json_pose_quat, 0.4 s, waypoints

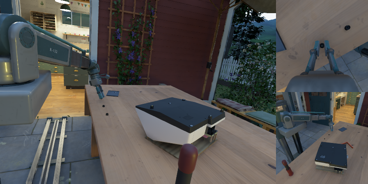R 420 541 801, 32 -19 -93, -51 -86 0, 14. Base. Camera 261 -583 1163, 35 90 -26, 94 -33 10
{"arm": {"position": [0.420, 0.541, 0.801], "rotation": [0.051, 0.947, -0.257, 0.185], "gripper": 0.014}, "base": [0.000, 0.000, 0.000]}

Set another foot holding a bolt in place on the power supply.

{"arm": {"position": [0.524, 0.440, 0.884], "rotation": [0.088, 0.872, -0.450, 0.174], "gripper": 0.009}}
